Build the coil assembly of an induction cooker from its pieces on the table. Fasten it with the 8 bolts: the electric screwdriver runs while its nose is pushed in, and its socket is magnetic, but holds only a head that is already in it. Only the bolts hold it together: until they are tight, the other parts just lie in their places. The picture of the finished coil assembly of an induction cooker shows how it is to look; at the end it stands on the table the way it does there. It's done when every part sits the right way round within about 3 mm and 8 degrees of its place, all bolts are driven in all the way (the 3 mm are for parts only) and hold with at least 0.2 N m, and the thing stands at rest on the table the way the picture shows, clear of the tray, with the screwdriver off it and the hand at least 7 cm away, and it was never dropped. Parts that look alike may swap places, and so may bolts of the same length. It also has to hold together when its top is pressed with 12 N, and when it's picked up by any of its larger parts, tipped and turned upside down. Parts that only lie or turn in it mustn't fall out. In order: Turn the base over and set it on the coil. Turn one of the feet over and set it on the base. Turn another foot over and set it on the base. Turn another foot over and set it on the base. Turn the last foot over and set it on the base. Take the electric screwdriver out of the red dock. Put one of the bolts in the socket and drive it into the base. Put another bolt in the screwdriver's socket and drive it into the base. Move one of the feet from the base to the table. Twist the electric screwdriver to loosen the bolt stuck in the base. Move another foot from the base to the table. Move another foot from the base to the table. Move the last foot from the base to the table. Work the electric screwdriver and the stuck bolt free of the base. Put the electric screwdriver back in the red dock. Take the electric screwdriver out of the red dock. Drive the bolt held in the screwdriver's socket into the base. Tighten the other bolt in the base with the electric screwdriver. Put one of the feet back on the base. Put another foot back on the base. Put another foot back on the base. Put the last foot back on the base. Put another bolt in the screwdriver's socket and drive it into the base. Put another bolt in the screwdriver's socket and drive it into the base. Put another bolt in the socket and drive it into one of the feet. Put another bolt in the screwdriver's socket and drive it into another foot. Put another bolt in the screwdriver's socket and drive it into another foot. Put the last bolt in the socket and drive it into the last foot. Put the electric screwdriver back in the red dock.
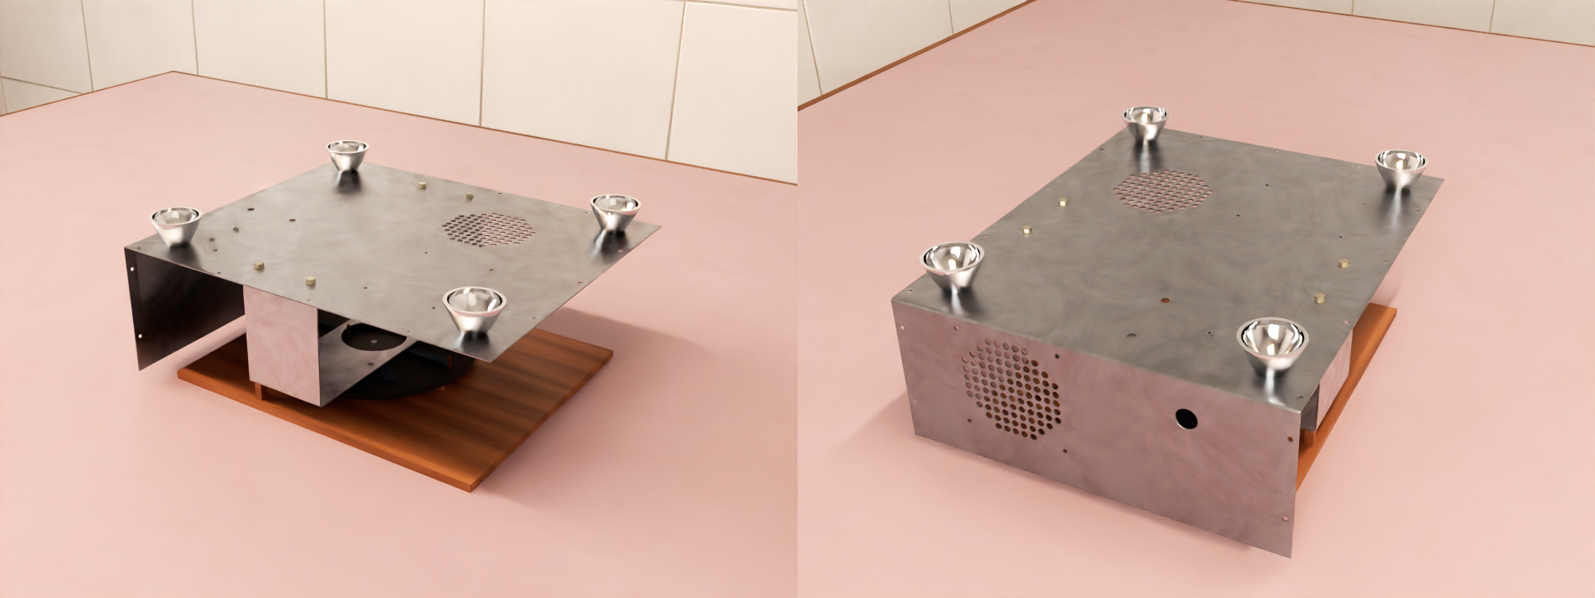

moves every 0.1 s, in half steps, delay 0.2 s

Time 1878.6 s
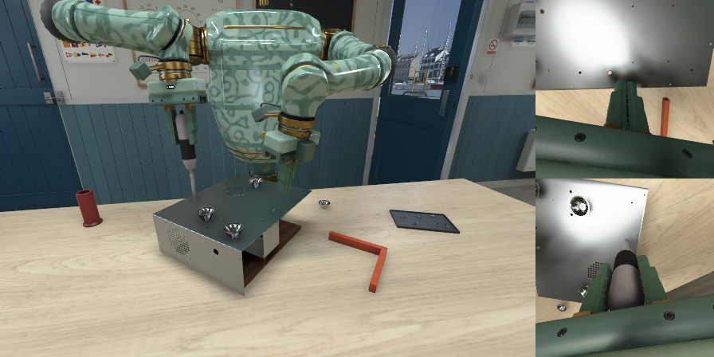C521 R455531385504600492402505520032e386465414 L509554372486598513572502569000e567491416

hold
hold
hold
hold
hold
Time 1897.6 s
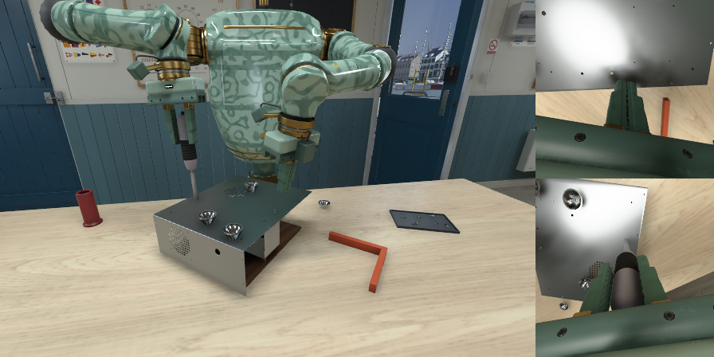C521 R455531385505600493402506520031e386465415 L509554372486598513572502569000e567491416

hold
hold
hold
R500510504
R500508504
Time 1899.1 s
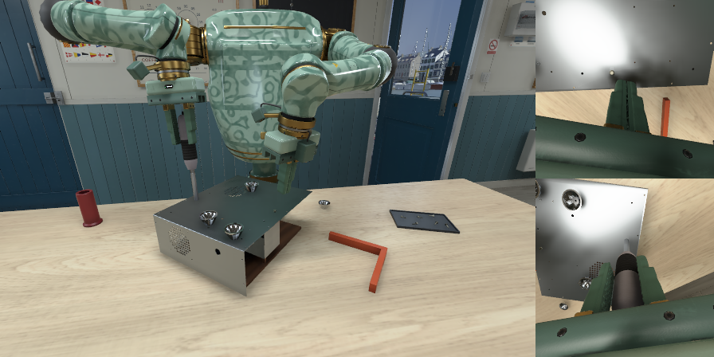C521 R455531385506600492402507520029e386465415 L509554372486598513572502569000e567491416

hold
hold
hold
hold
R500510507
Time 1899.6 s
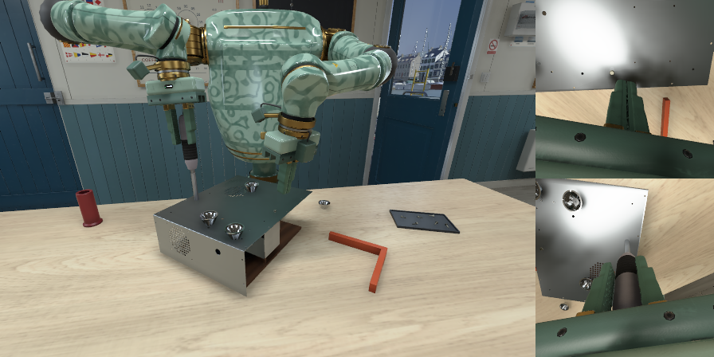C521 R456531384506599492402508520022e385465415 L509555372486598513572502569000e567491416

R499510510
hold
hold
R499506510
hold
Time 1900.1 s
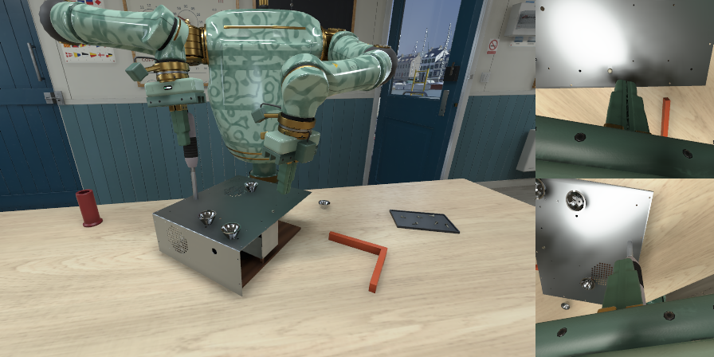C521 R456531384507599492402508520000e385466415 L509555372486598513572501569000e567491416

hold
hold
hold
hold
hold
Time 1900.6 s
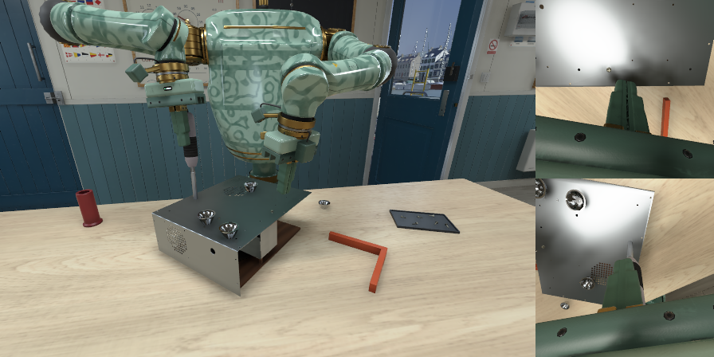C521 R455532384507600493402508520000e385466415 L509555372486598513572501569000e567491416

hold
hold
hold
hold
hold
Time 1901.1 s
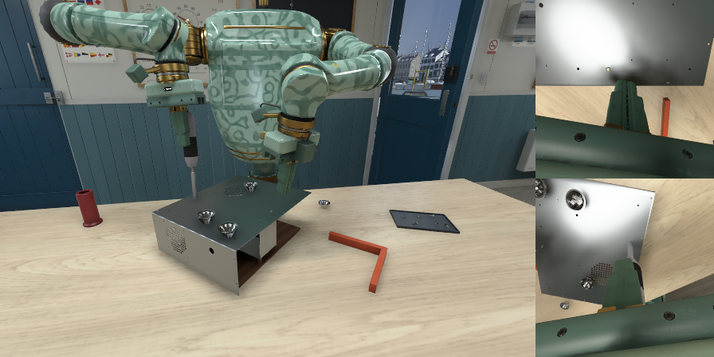C521 R455532384507600493402508520000e385466415 L509555372486598513572501569000e567491416

hold
hold
hold
hold
hold
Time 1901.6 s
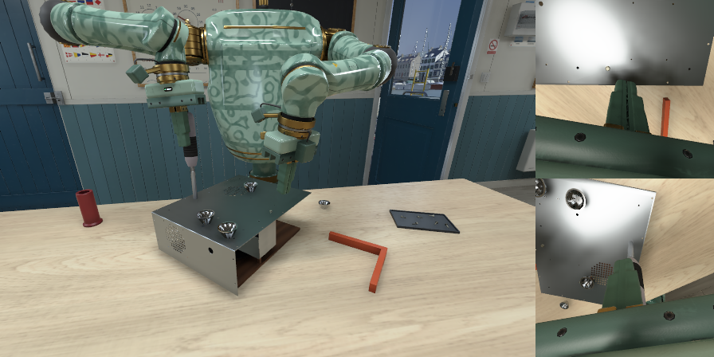C521 R455532385507600494402508520000e385466415 L509555372486598513572501569000e567491416

hold
hold
hold
hold
hold
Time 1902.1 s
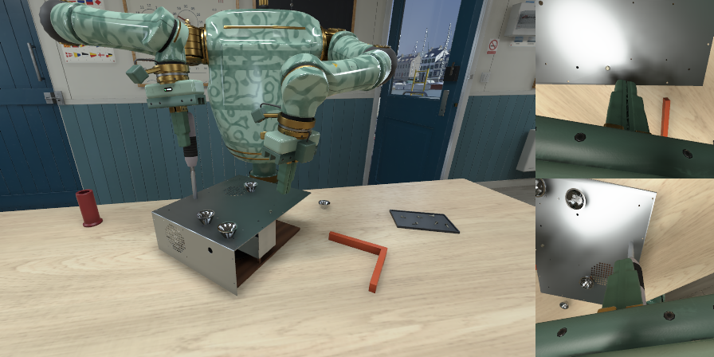C521 R455532385507600494402508520000e385466415 L509555372486598513572501569000e567491416

hold
hold
hold
hold
hold
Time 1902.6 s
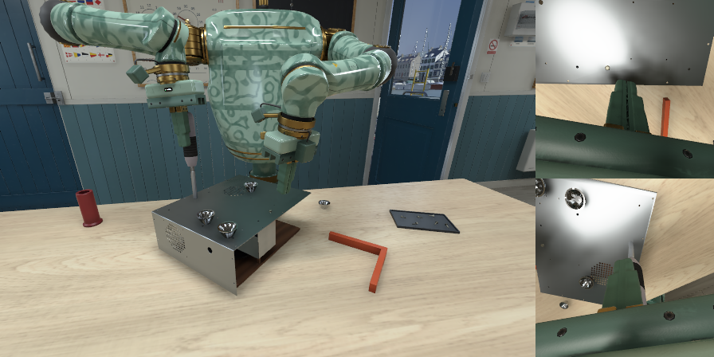C521 R455532385507600494402508520000e385466415 L509555372486598513572501569000e567491416

hold
hold
hold
hold
hold
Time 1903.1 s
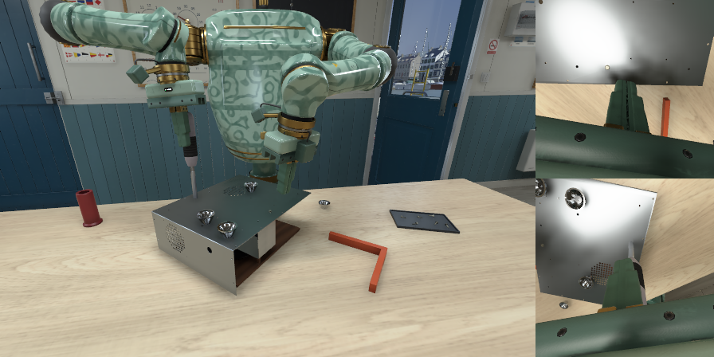C521 R455532385507600494402508520000e385466415 L509555372486598513572501569000e567491416

hold
hold
hold
hold
hold
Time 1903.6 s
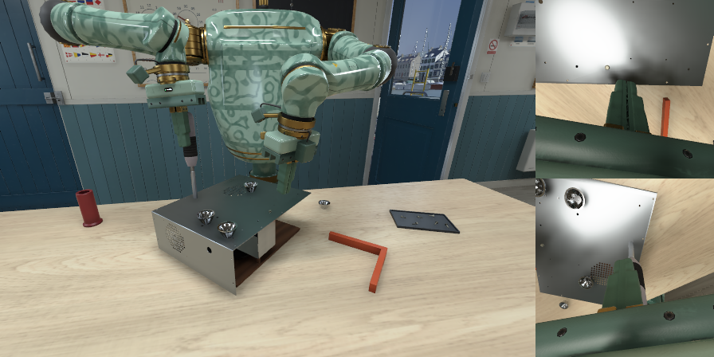C521 R455532385507600494402508520000e385466415 L509555372486598513572501569000e567491416

hold
hold
hold
hold
hold
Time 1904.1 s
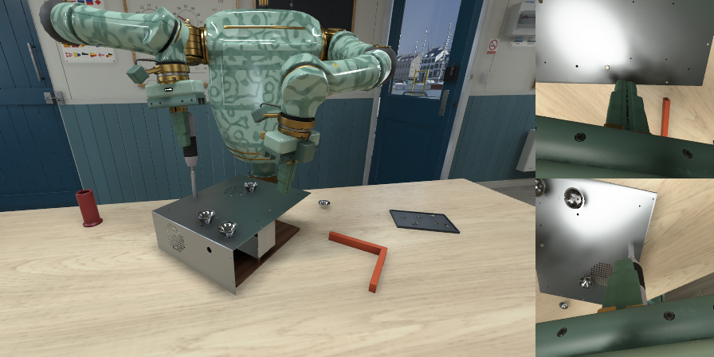C521 R455532385507600494402508520000e385466415 L509555372486598513572501569000e567491416

hold
hold
hold
hold
hold
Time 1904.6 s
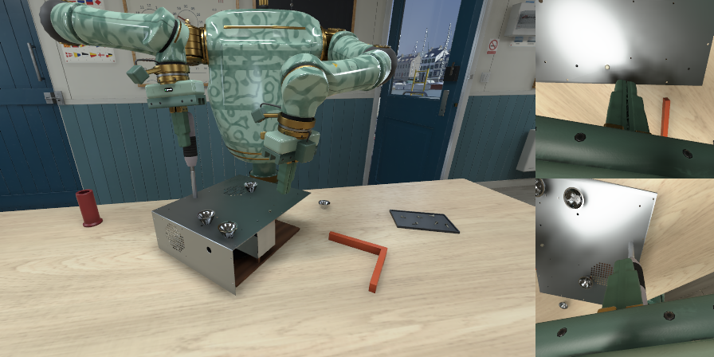C521 R455532385507600494402508520000e386466415 L509555372486598513572501569000e567491416

hold
hold
hold
hold
hold
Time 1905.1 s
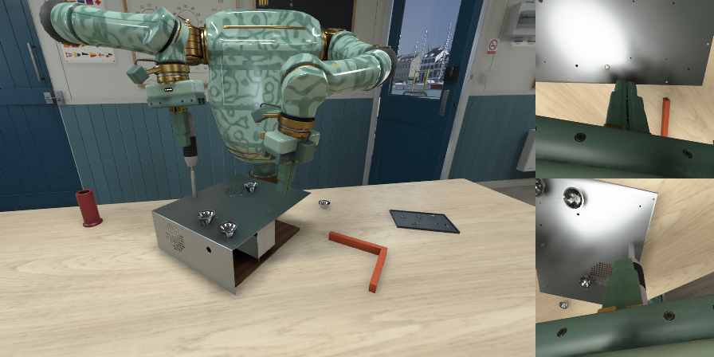C521 R455532385507600494402508520000e385466415 L509555372486598513572501569000e567491416

hold
hold
hold
hold
hold
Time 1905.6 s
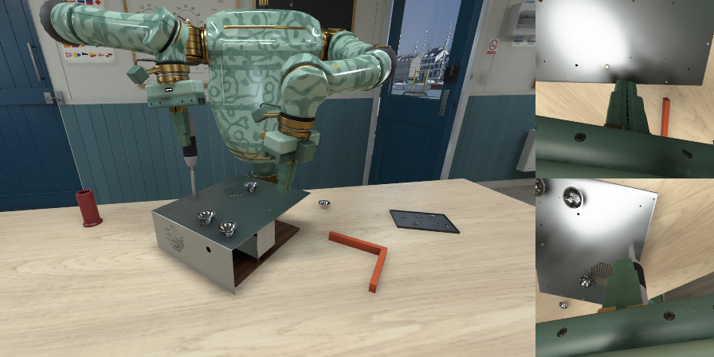C521 R455532385507600494402508520000e385466415 L509555372486598513572501569000e567491416

hold
hold
hold
hold
hold
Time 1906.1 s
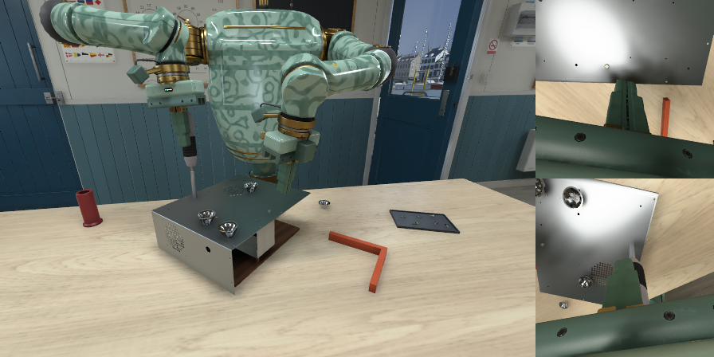C521 R455532385507600494402508520000e386466415 L509555372486598513572501569000e567491416

hold
hold
hold
hold
hold
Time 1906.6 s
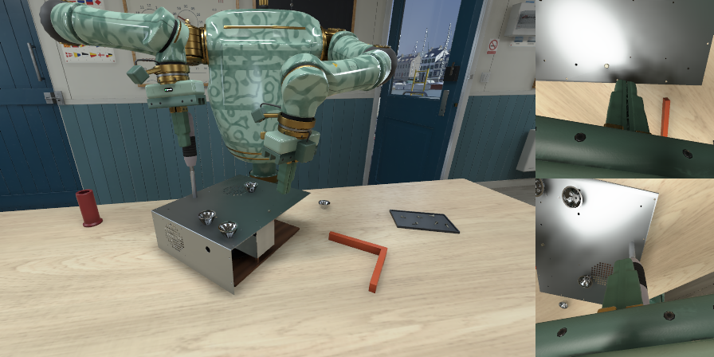C521 R455532385507600494402508520000e386466415 L509555372486598513572501569000e567491416

hold
hold
hold
hold
hold
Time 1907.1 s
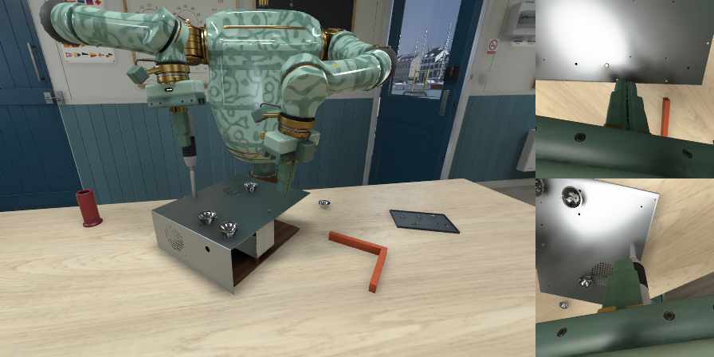C521 R455532385507600494402508520000e386466415 L509555372486598513572501569000e567491416

hold
hold
hold
hold
hold
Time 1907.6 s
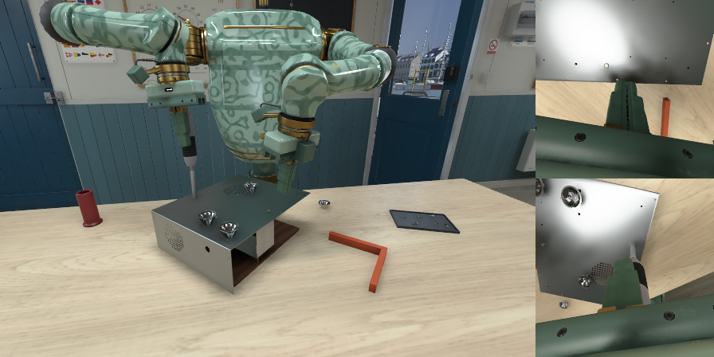C521 R455532385507600494402508520000e386466415 L509555372486598513572501569000e567491416

hold
hold
hold
hold
hold
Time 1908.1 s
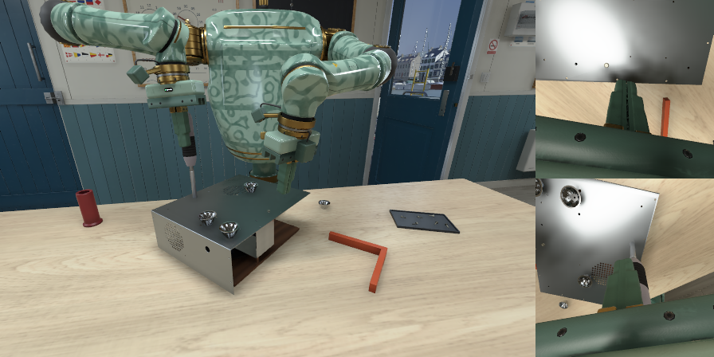C521 R455532385507600494402508520000e386466415 L509555372486598513572501569000e567491416

hold
hold
hold
hold
hold
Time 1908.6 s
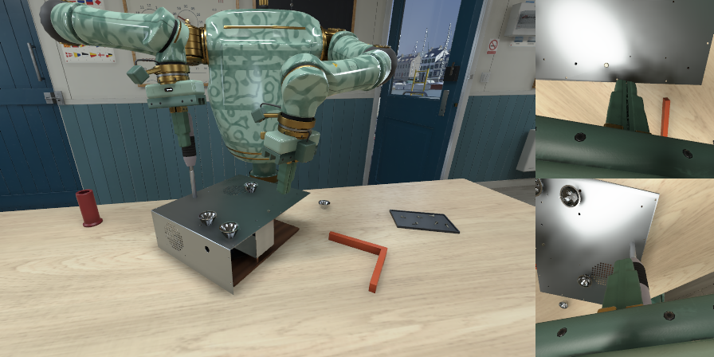C521 R455532385507600494402508520000e386466415 L509555372486598513572501569000e567491416

hold
hold
hold
hold
hold
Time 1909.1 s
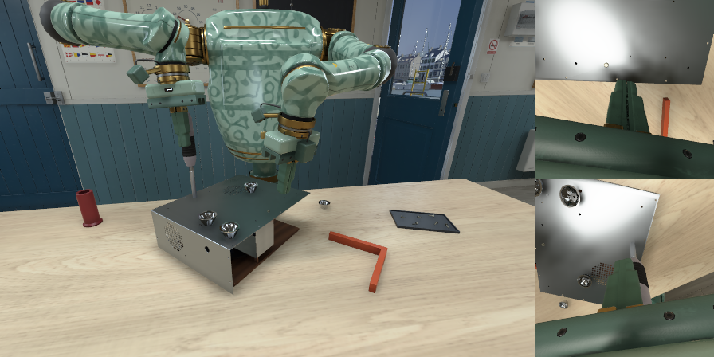C521 R455532385507600494402508520000e386466415 L509555372486598513572501569000e567491416

R500498500
hold
R501500502
hold
hold
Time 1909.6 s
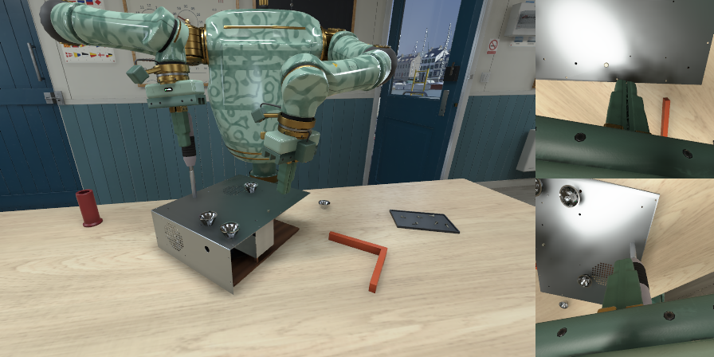C521 R455532385507600494402508520000e386466415 L509555372486598513572501569000e567491416

hold
hold
hold
hold
hold
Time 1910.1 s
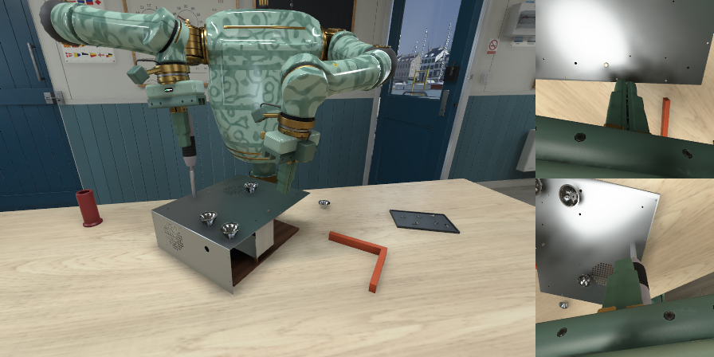C521 R456532385507600494402508520000e386466415 L509555372486598513572501569000e567491416

hold
hold
hold
hold
hold
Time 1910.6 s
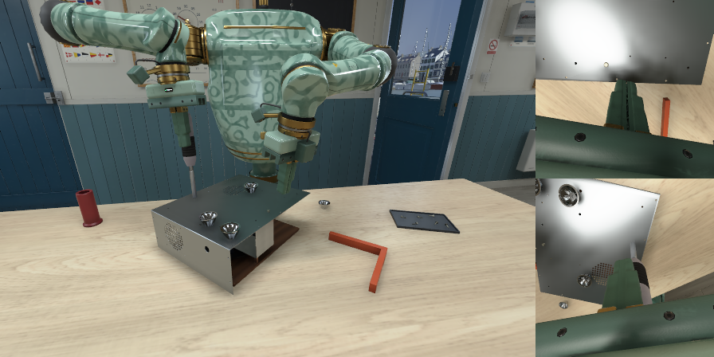C521 R456532385507600494402508520000e386466415 L509555372486598513572501569000e567491416

hold
hold
hold
hold
hold
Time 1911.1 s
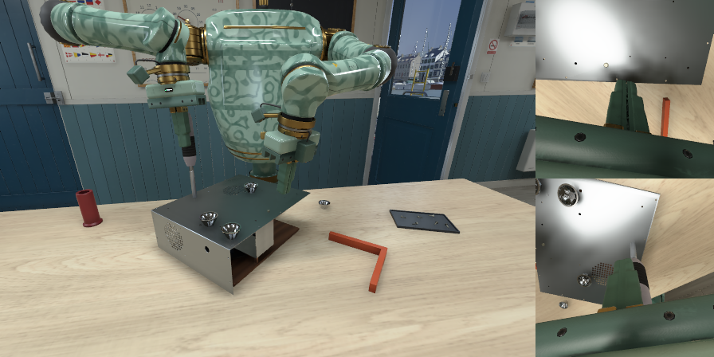C521 R456532385507600494402508520000e386466415 L509555372486598513572501569000e567491416

hold
hold
hold
hold
hold
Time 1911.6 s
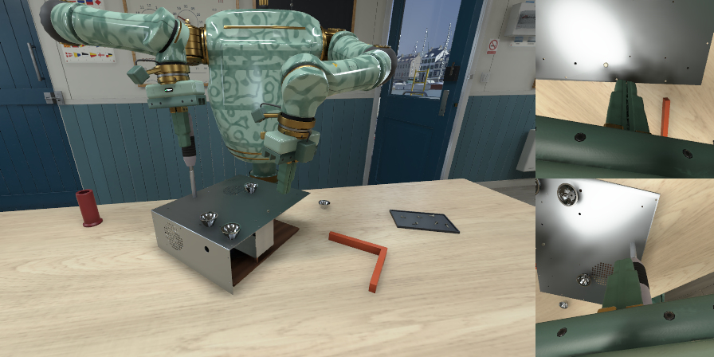C521 R456532385507600494402508520000e386466415 L509555372486598513572501569000e567491416

hold
hold
hold
hold
hold
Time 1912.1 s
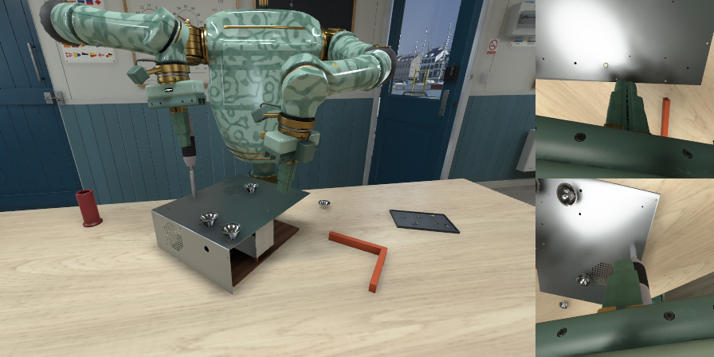C521 R456532385507600494402508520000e386466415 L509555372486598513572501569000e567491416

hold
hold
hold
R500498500
R498496497
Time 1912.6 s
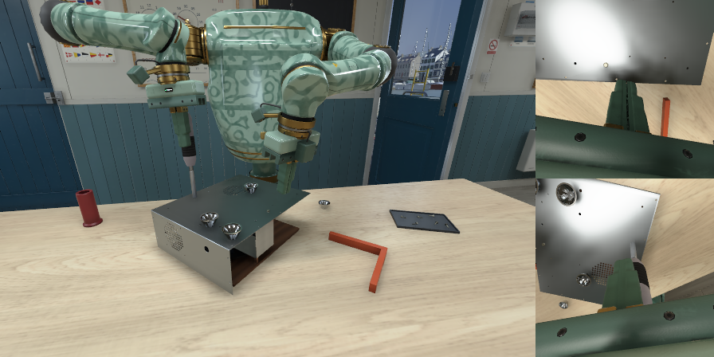C521 R456532385507600494402508520000e386466415 L509555372486598513572501569000e567491416

R497494495
R499494494
R500496496
hold
hold
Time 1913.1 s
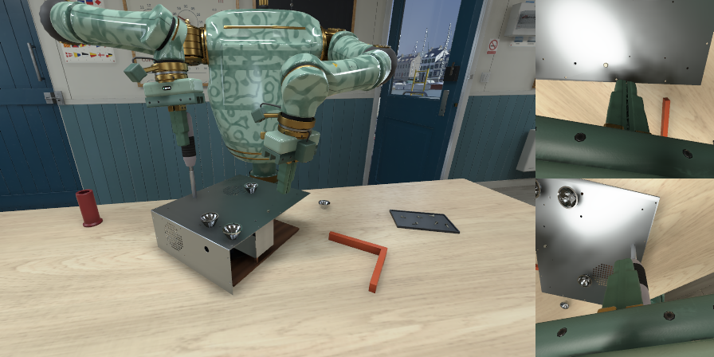C521 R455531384507600494402508520000e386466415 L509555372486598513572501569000e567491416

hold
hold
hold
hold
hold
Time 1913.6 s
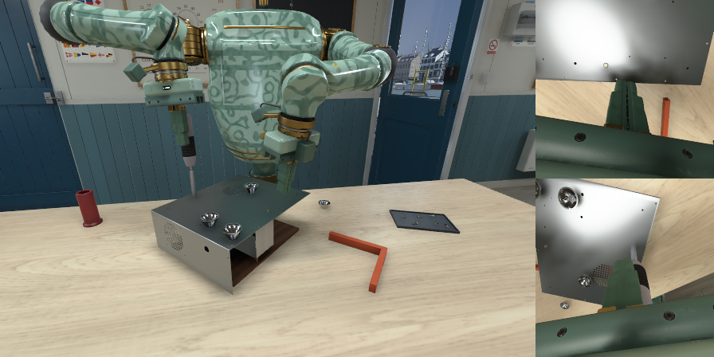C521 R455531384507600494402508520000e386466415 L509555372486598513572501569000e567491416

hold
R501498502500500500540
R501498502500500500540
R500498500500500500540
R498500501500500500536
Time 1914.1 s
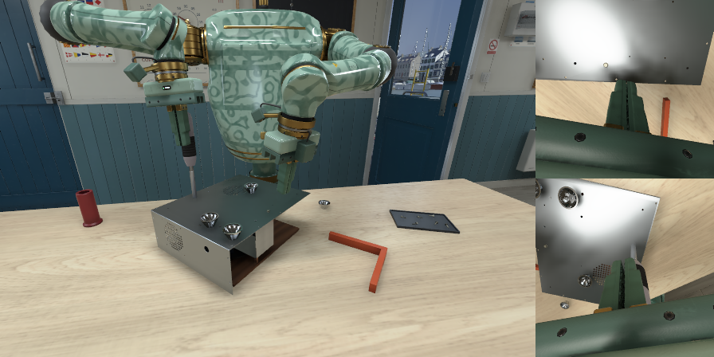C521 R455531384507600494402508520043e386466415 L509555372486598513572501569000e567491416

hold
hold
hold
hold
hold
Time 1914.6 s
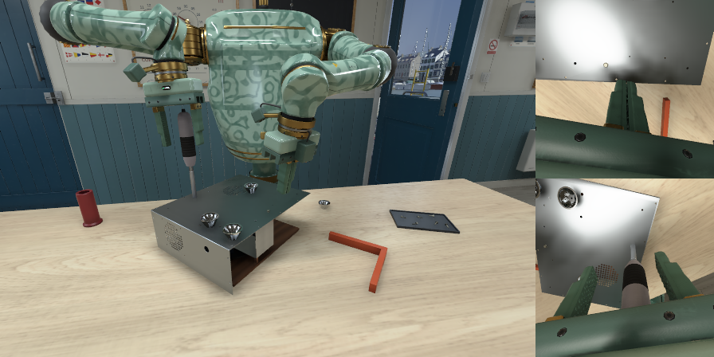C521 R455531384507600494402508520070e386466415 L509555372486598513572501569000e567491416

hold
hold
hold
hold
hold
